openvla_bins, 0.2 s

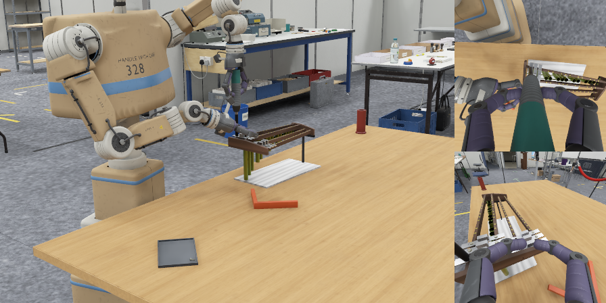R 90 -55 1889, 86 29 42, 36 24 -90, 10, tips 0 -14 130, 0 13 130. L 29 -181 1942, 3 96 27, 59 -23 77, 24, tips 0 22 129, 0 -18 130. Base. Camera 640, -3 -96 -27

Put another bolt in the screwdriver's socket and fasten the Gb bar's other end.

128 128 128 128 128 128 20 128 128 128 128 128 128 128 128 127 128 128 128 18 128 128 128 128 128 128 128 128 128
